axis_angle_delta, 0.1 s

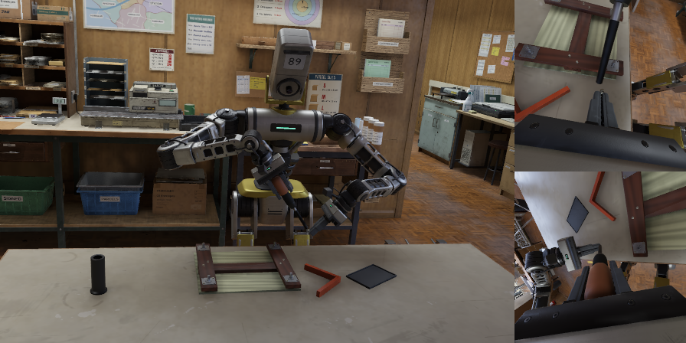R 371 -44 1007, 1 57 -82, 1 -82 -57, 34. L 366 71 864, -2 -68 -74, -100 3 0, 2. Base. Camera 1874 -373 1515, -95 15 -28, 14 99 6

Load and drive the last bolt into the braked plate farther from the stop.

right position: 0.0 -0.1 0.1; rotation: 0.73 -0.65 0.21 0.1; gripper: 2.5
left gripper: 0.0
base: 0.0 0.0 0.0
